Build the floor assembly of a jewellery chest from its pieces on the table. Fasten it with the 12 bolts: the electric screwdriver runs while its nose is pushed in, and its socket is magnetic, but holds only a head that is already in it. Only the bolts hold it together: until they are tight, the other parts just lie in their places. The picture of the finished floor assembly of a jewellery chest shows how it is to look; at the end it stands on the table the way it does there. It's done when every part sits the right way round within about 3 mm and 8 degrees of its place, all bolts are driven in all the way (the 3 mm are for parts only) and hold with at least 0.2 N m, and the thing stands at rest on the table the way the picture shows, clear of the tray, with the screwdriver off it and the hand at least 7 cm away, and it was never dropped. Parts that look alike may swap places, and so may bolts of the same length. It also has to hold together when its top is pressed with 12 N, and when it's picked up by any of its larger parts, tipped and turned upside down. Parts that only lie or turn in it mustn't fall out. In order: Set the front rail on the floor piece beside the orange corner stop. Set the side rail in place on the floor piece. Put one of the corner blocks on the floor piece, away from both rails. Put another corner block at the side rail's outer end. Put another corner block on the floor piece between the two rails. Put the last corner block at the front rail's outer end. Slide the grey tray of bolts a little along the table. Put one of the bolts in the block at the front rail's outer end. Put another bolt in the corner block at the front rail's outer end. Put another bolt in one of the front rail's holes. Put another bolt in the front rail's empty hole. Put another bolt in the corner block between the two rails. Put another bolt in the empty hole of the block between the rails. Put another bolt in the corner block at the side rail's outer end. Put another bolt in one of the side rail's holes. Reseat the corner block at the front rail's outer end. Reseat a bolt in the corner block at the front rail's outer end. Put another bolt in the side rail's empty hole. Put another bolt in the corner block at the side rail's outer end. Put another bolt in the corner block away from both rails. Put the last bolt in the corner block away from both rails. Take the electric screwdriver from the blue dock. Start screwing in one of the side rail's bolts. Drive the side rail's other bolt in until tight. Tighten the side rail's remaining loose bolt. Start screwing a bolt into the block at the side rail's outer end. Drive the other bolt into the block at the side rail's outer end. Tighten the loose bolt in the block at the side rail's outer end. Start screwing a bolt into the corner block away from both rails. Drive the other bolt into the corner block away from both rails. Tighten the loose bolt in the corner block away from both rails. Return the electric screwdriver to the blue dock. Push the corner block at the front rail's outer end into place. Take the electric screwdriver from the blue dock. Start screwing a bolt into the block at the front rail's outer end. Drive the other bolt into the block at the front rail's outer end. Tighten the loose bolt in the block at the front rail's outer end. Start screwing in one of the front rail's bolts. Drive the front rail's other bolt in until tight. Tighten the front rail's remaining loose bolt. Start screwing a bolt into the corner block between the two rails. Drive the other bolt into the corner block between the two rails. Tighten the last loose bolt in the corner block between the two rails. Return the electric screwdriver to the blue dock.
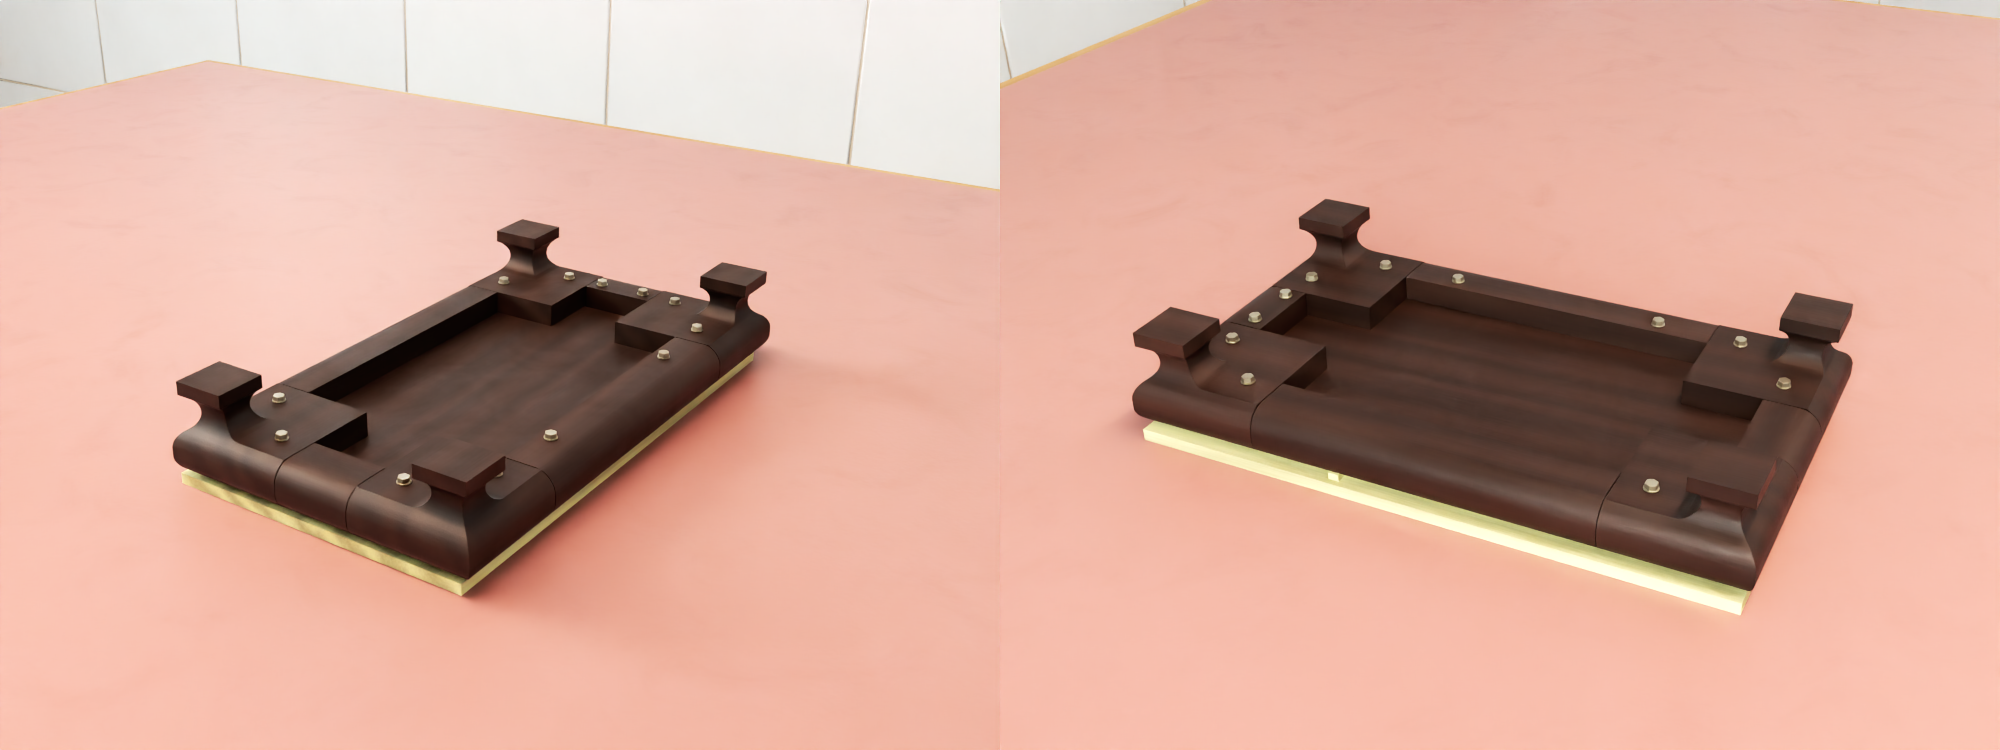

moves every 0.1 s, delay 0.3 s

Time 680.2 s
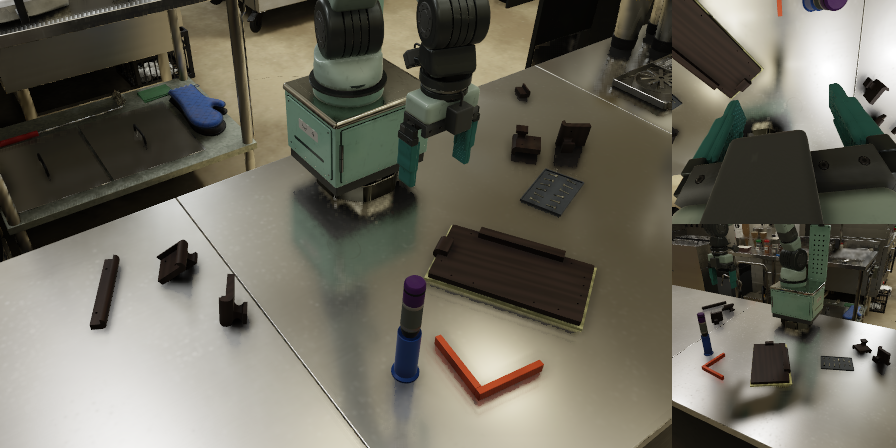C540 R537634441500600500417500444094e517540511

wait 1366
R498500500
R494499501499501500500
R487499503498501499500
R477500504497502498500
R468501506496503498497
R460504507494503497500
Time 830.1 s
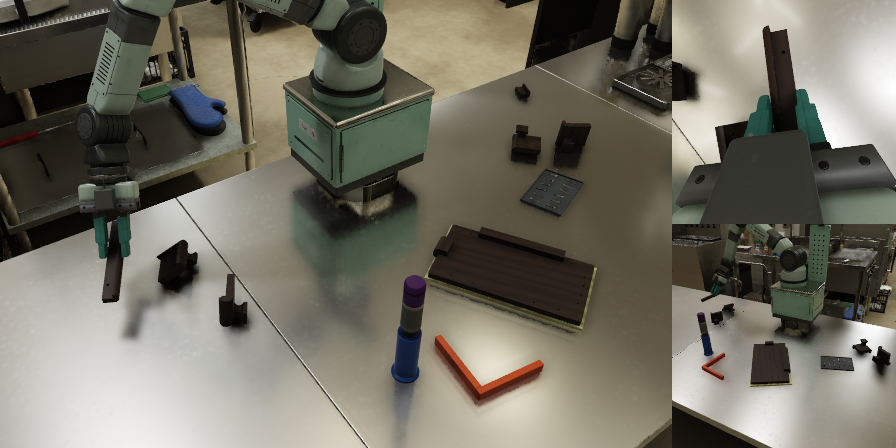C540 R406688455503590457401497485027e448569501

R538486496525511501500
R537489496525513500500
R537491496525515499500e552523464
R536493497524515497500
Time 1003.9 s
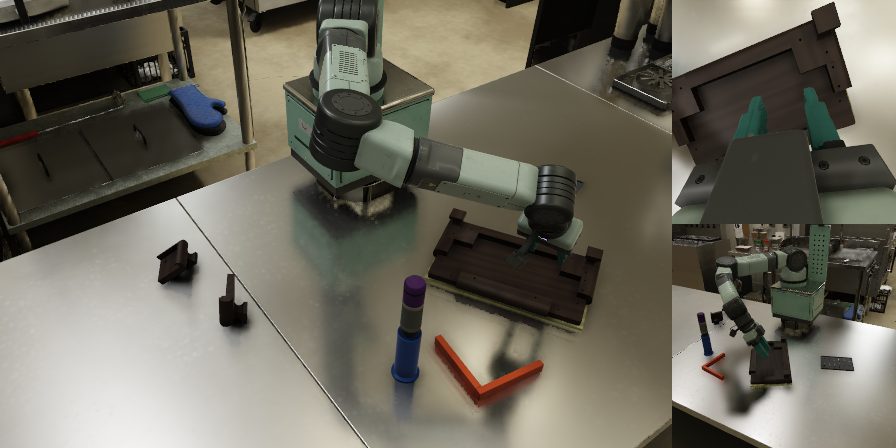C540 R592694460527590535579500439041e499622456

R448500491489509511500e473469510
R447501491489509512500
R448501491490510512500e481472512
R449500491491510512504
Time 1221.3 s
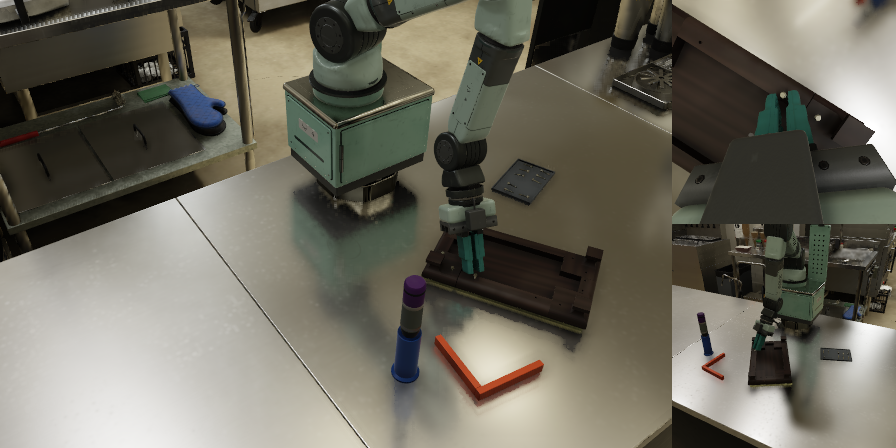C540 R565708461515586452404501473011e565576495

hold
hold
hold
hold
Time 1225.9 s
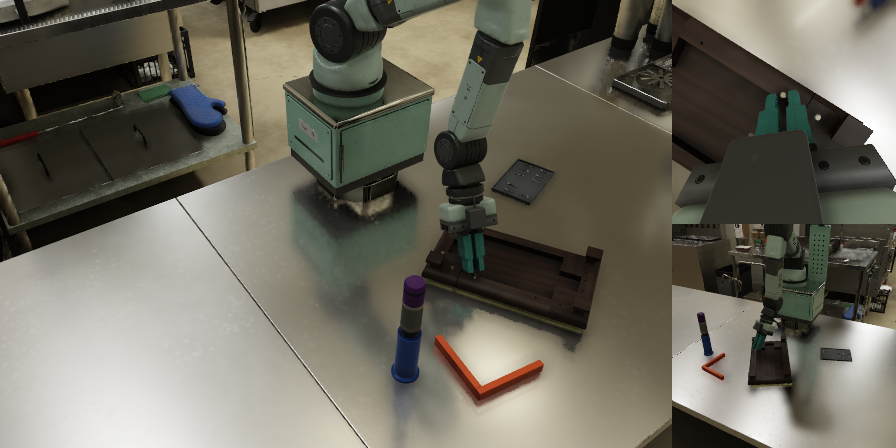C540 R566706463514587453404501473011e564573496

R532491533518490507500
R535495537520489508500
R534498539521489509500
R533499541521488510500
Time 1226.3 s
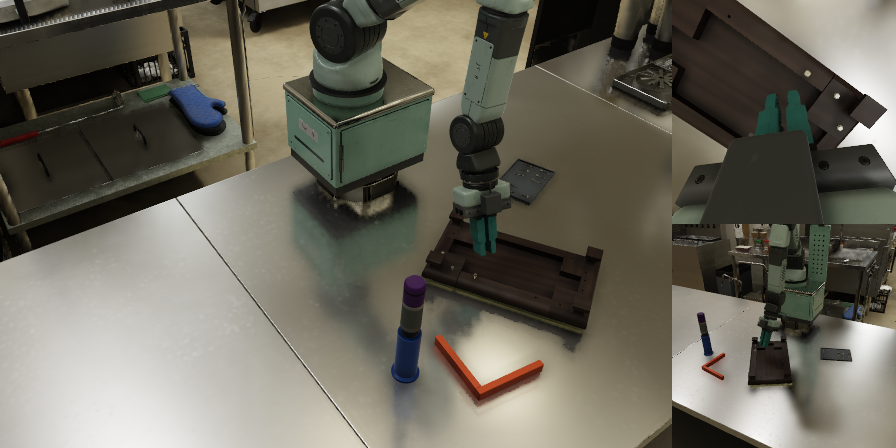C540 R575701472513594470407501464015e562564505

R531501543519488511500
R529501544518489512500
R527501544518489513500
R526503545518489513504
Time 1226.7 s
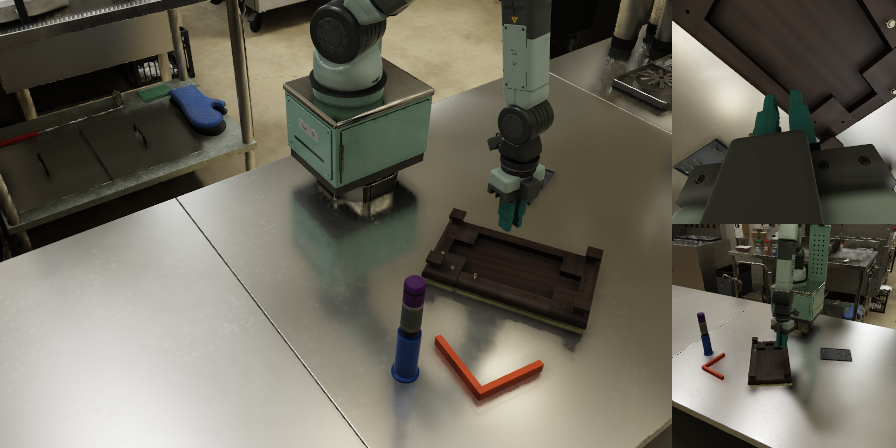C540 R589700490500600501415501448015e567566510

R523504545517489513500
R521504546516489514500
R519505547515489515497
R518506547515489515500
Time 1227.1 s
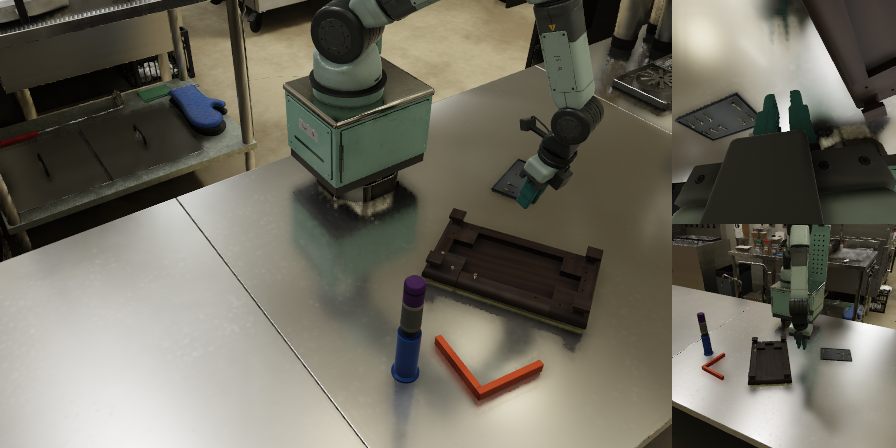C540 R601701510478594525425500434019e578577513

R515507546514490515500
R512509544512490516500
R511511541511491515500
R509512533509493511500
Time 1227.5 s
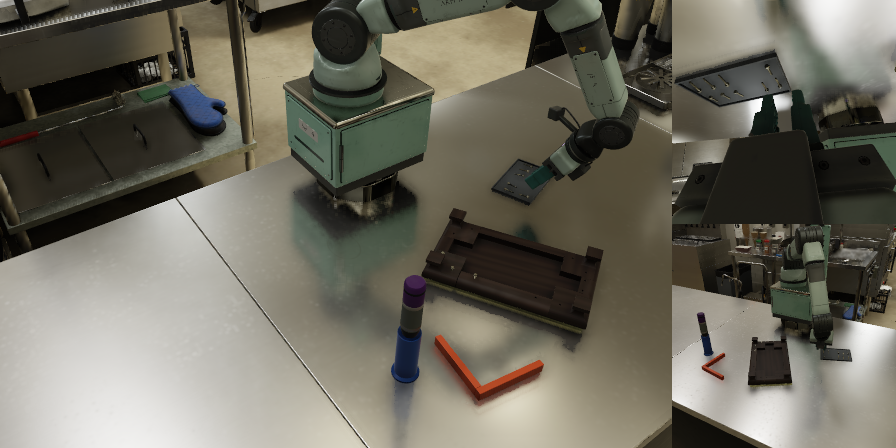C540 R610703533450577540438500422016e589595519

R505511522506495507500
R502509513503497505500
R501505506
R501502502
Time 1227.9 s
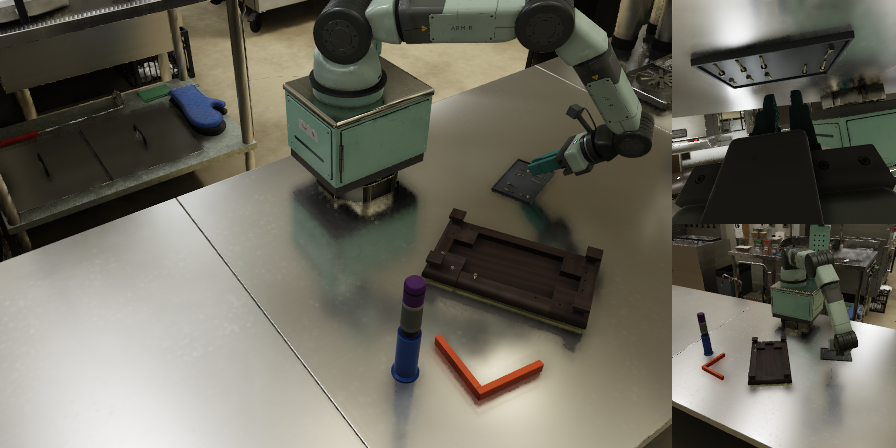C540 R613708547432561541448500415016e595615527

hold
hold
hold
hold
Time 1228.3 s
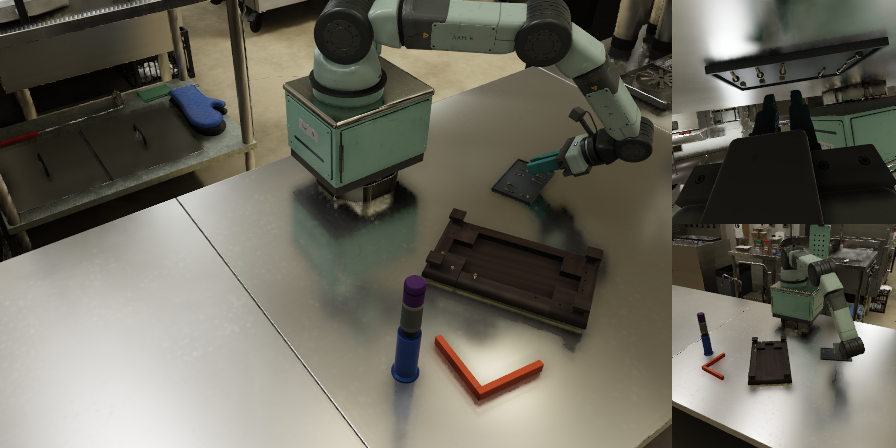C540 R614709549431559541449500414016e596618528

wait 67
R499501501500500500503
R497504501
R496506502500499500496
R494507503
R494507504
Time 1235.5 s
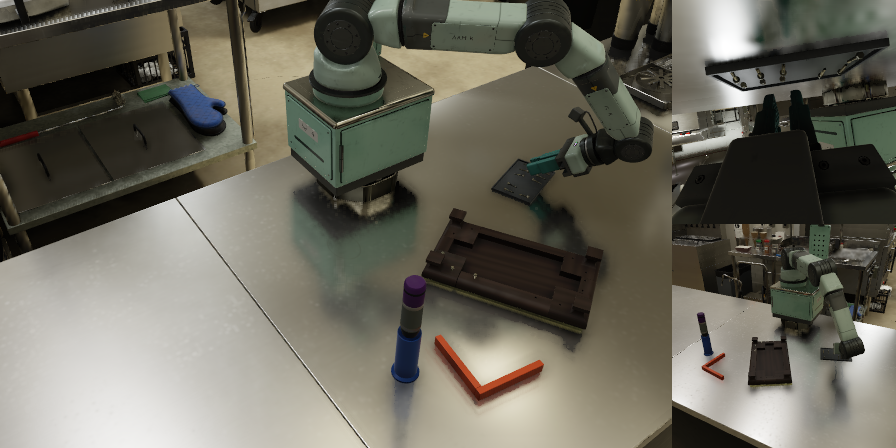C540 R613710549431559541449500414019e596618528

R494507504
R495506503
R496505502
R498504502
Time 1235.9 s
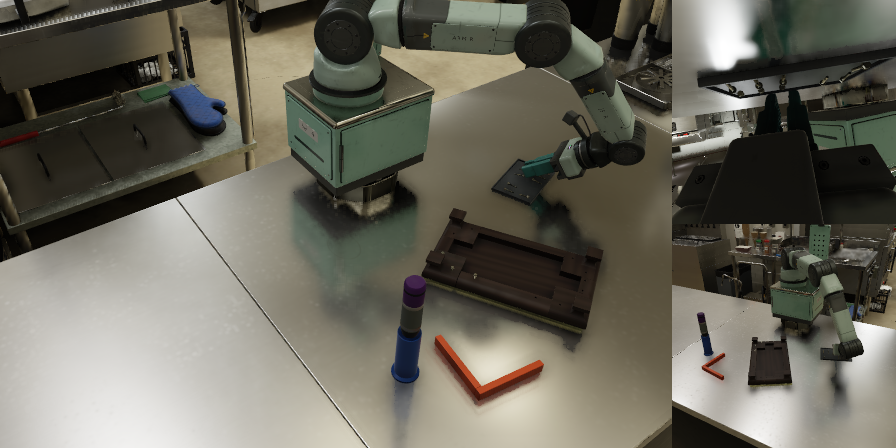C540 R610713551431559541449500414012e596619528

R499503501
hold
hold
R500501500500500500488
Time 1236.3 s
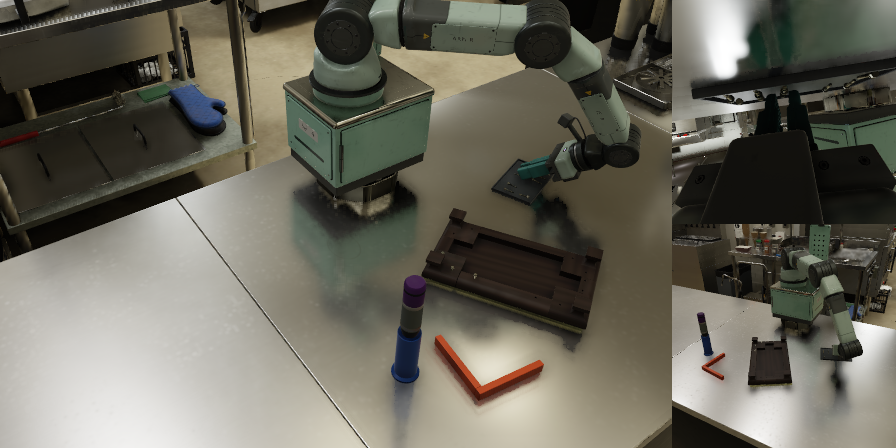C540 R609715551431559541449500414012e596619528

hold
hold
hold
hold
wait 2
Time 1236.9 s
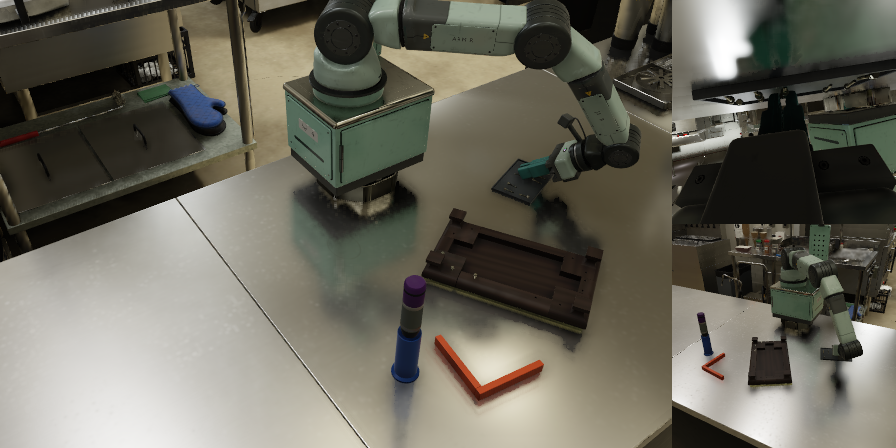C540 R609715551430559541449500414006e596619528

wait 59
R499498500
R499494499
R499488493499500497500
R497484485497500494500
R495481474494501491500
R493481463492502488500
R492485456491502485500
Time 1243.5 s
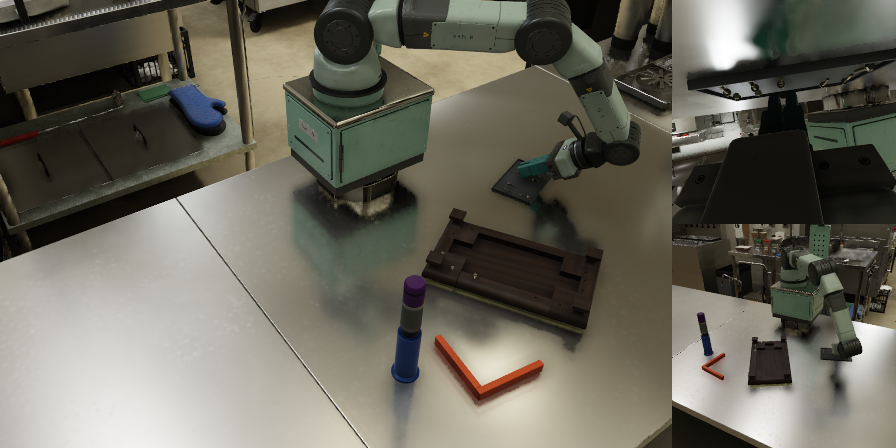C540 R609711549432562540449500414006e595611527

R491488451489503484500
R490491450488503483500
R490493449488502483500
R490494449488502482500
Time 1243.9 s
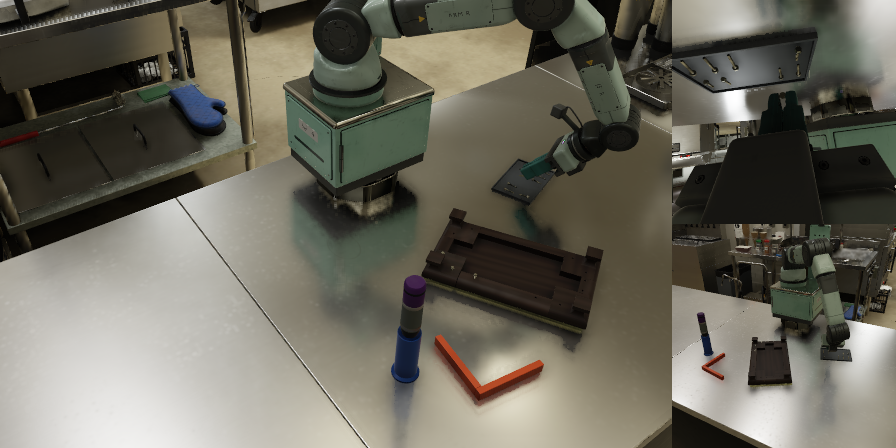C540 R606704533448578534447501415006e587591520

R490494448488503482500
R490495449488503483500
R490497448487503483500
R490498447486502483500
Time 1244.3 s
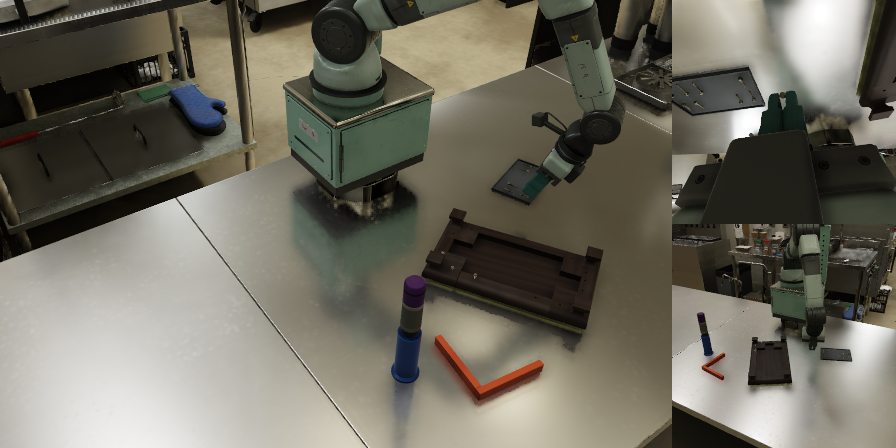C540 R601701507476595518443501418006e576575513

R490499448486502483500
R490499449487503483500
R489500449487503483500
R490502449486503483500
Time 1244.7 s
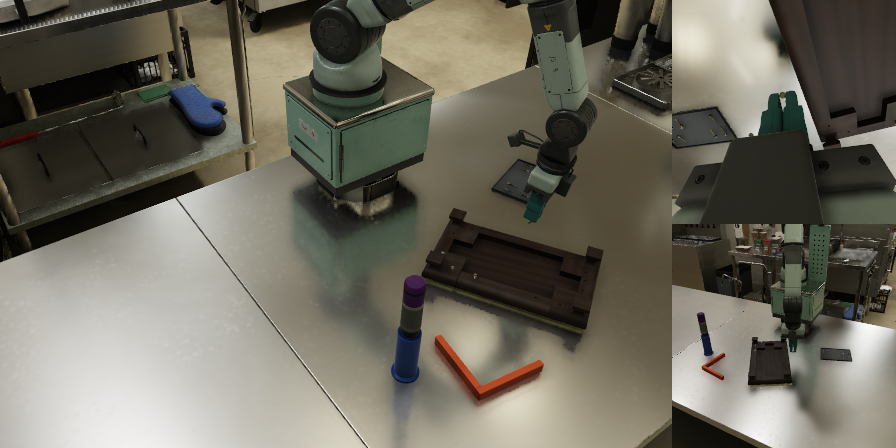C540 R597700484502600499440500420006e566568505

R490504448486503483500
R491505454488502485500
R492507463490502488500
R494507473492501492500
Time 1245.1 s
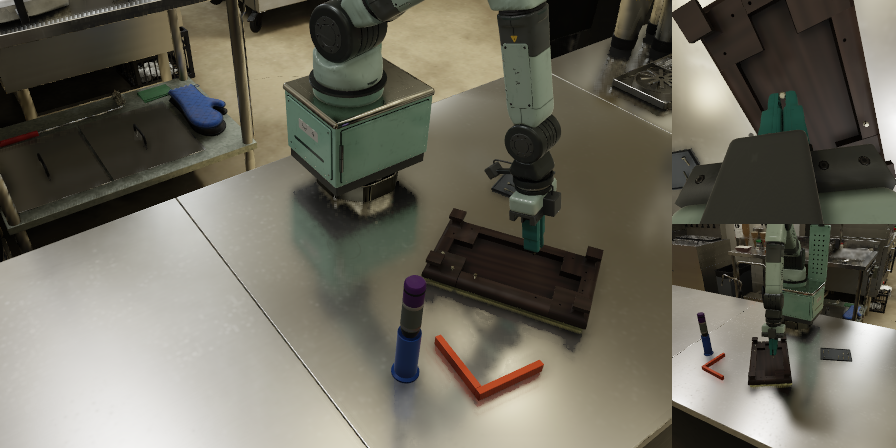C540 R593700464524595481437501422006e555569491

R497506485496501495500
R499503493498501497500
hold
R500500500
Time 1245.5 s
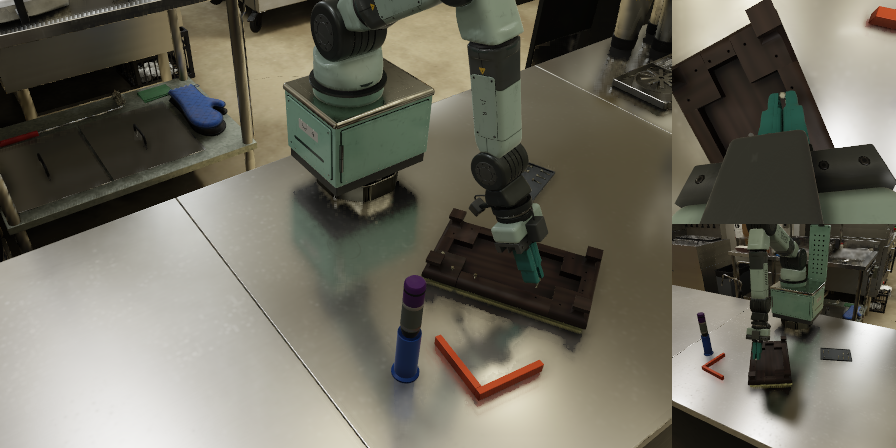C540 R590703449538587469436501424006e548575482

hold
hold
hold
hold
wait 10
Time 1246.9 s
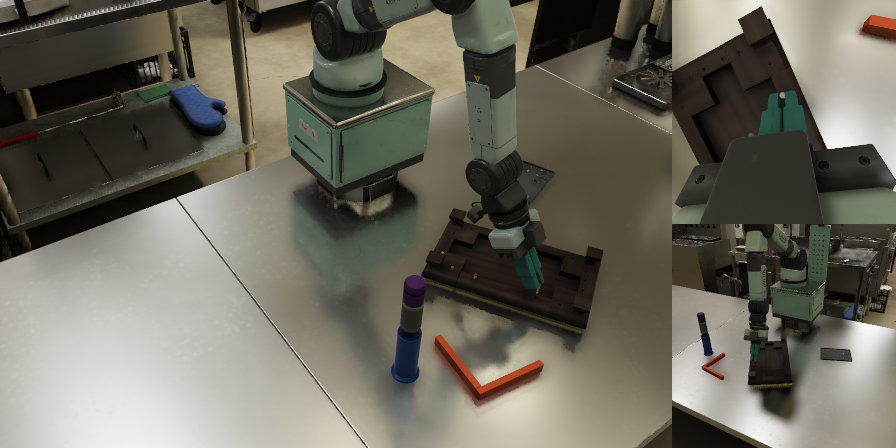C540 R590704448539586468435501424006e548575481

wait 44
R500501500
R500502499
R501503500
R501504500500501500500
R500504500
R499504500500502500500
R500503501500502500500
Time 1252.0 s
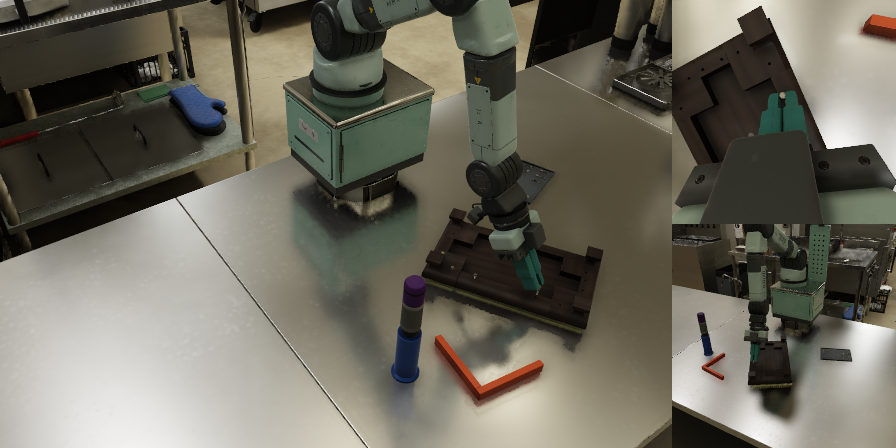C540 R591705448539586467434501424006e548576481

R500502501500502500500
R500501500500502500500
R500502500500503500500
hold
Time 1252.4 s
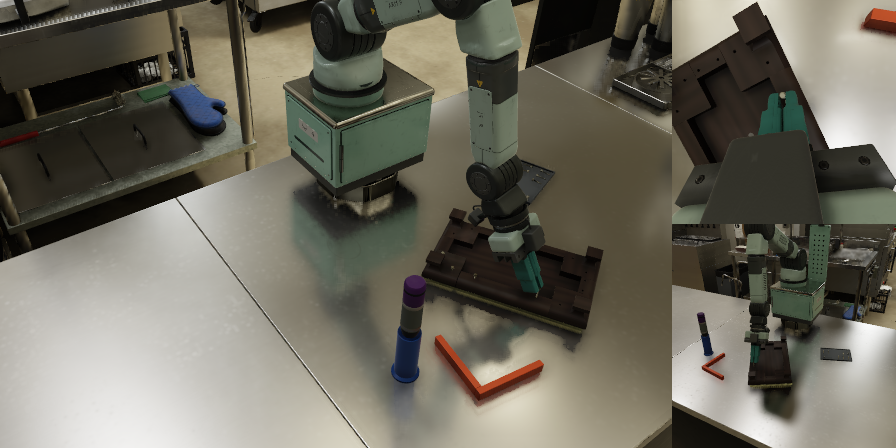C540 R590706448538586466432501427006e550577481

R500501500500501500500
hold
hold
hold
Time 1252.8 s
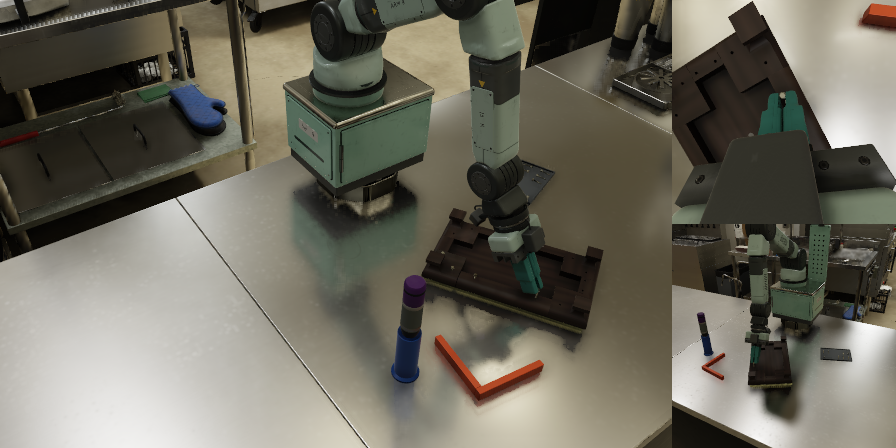C540 R590707448537586465430501428006e551577482

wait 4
R500501500
R500502501
R499502501
R499502500
hold
hold
R500500500500500500514
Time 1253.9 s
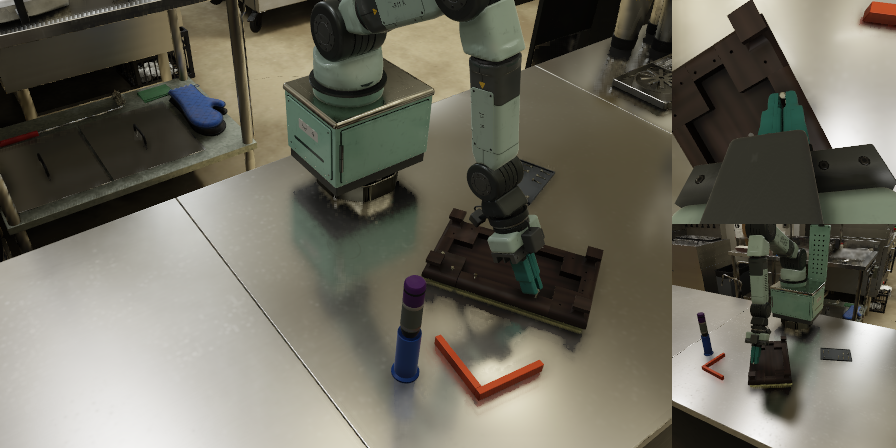C540 R590707448537586465430501428006e551578481

R500500500500500500505
hold
hold
hold
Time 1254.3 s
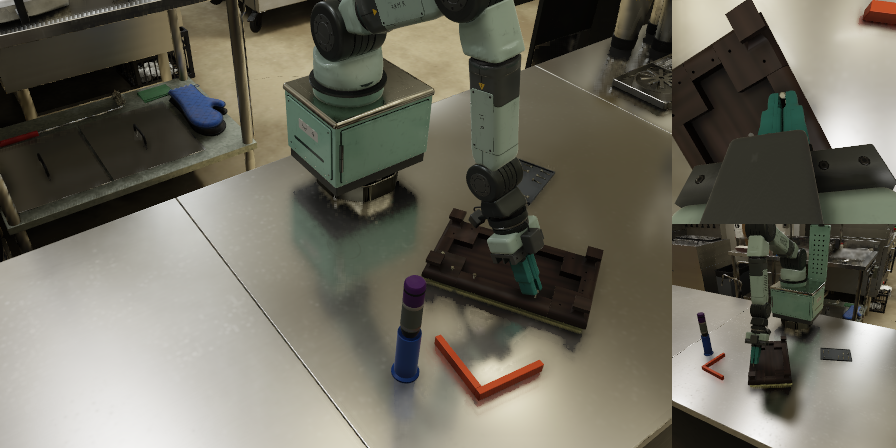C540 R590708448537586465430501428017e551578481

hold
hold
hold
hold
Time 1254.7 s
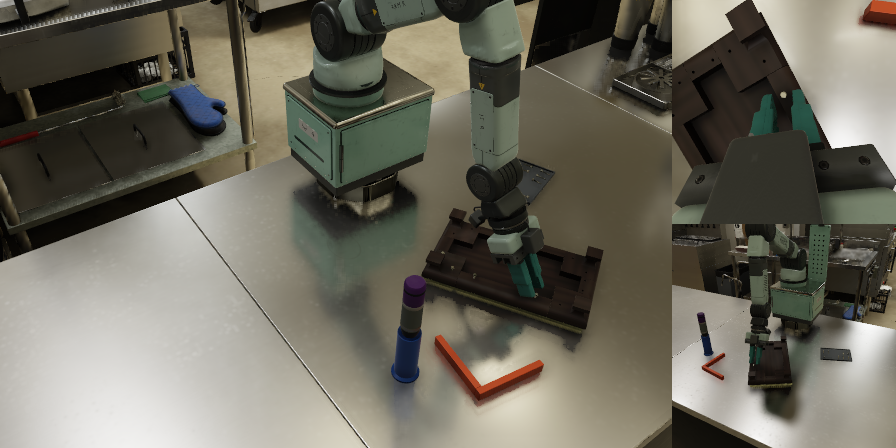C540 R590708448537586465430501428015e551578481

hold
hold
hold
hold
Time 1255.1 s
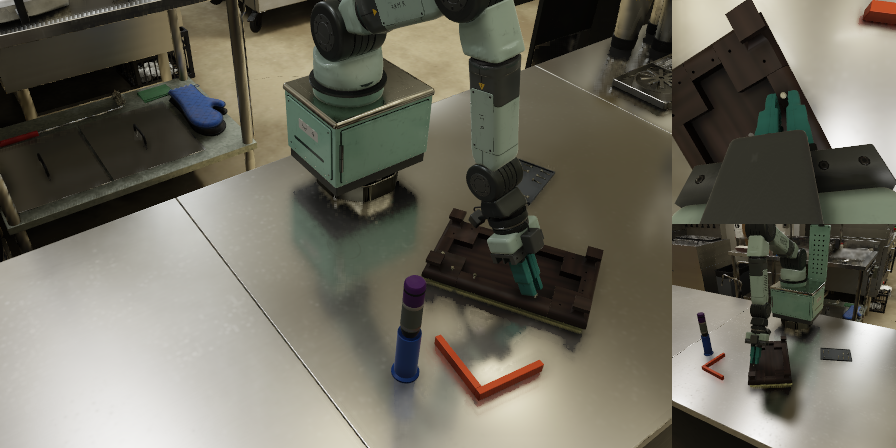C540 R590708448537586465430501428011e551578481

hold
hold
hold
hold
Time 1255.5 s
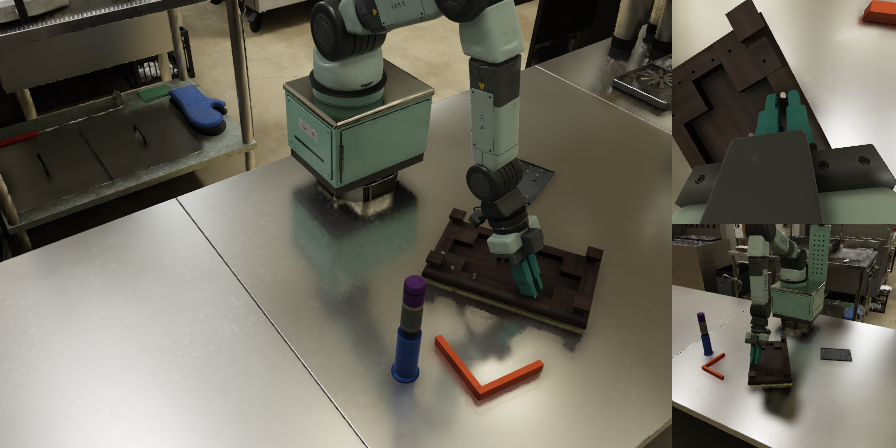C540 R590708448537586465430501428011e551578481

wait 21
R500498500
R499495501
R500491507502500502500
R502487514504500504500
R506486523506499507500
R508488533509498510504
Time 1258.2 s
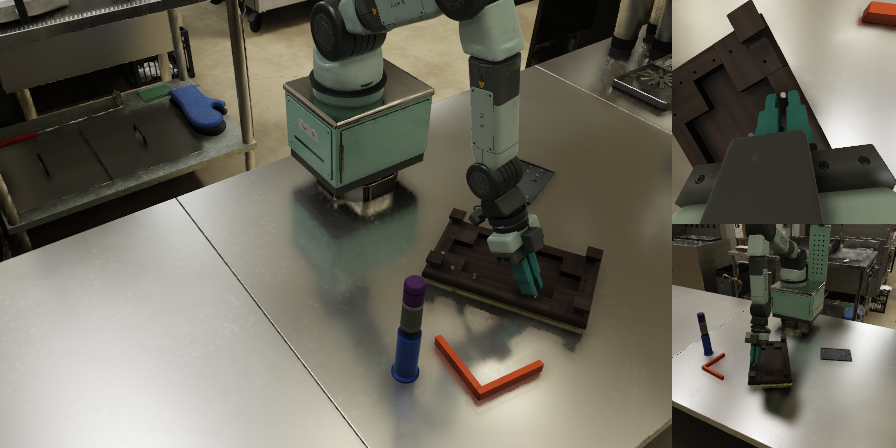C540 R590706449537586466430501428011e551576483

R511491542512498512500
R513493547513498514500
R514496548514498515500
R515498550514498515500
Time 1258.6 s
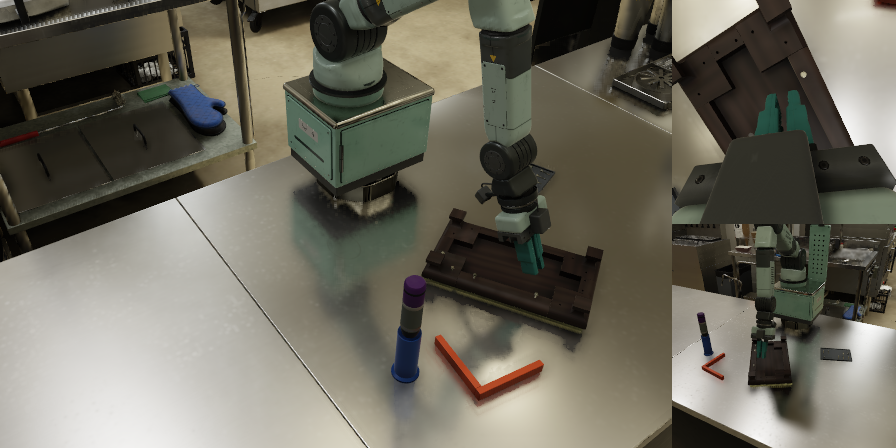C540 R592701461526593476432501427011e557568495

R513500549513497515500
R513501548513497515500
R514502548513498515500
R513502548513498515500
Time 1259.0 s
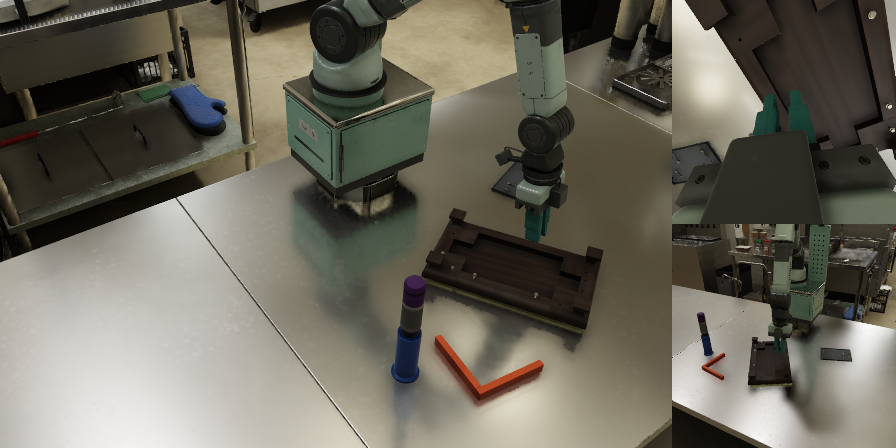C540 R598699483505600496434501425015e568568509

R514502549514497515500
R513502546513497515504
R514504548513497516500
R514505548512498515500
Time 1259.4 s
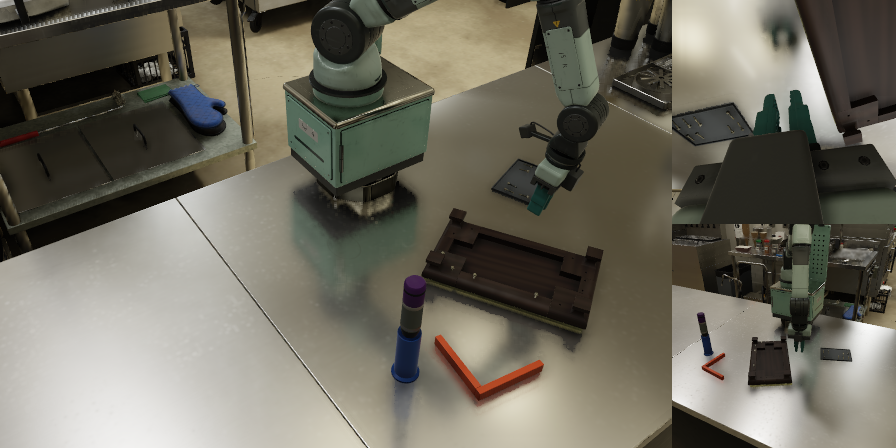C540 R604700504482597515437500423015e577575516

R513506548512498515497
R512506546512498515500
R512507546512498515500
R512509544511498514500
